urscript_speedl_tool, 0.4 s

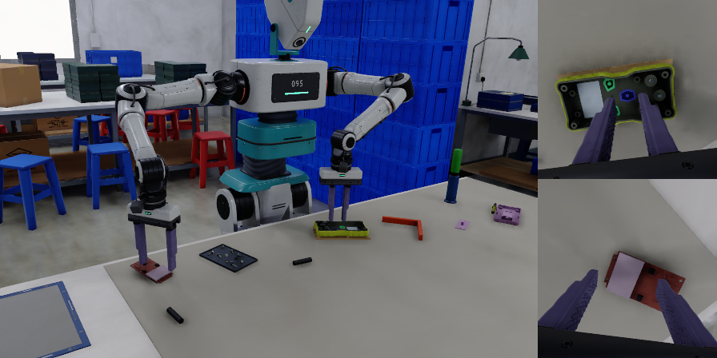R -282 597 1110, 1 100 3, -93 0 36, 78. L 240 580 1414, 0 100 0, -100 0 -6, 31. Base. Camera 1401, 1 31 95, 100 -3 0

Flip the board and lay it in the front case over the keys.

speedl(in_tool([-0.002, 0.003, 0.000, -0.11, -0.19, -1.56]), a=5) # right
rq_move(99) # right
speedl(in_tool([0.000, 0.000, 0.000, 0.00, 0.00, 0.00]), a=5) # left
rq_move(194) # left
set_base([0.000, 0.000, 0.000])
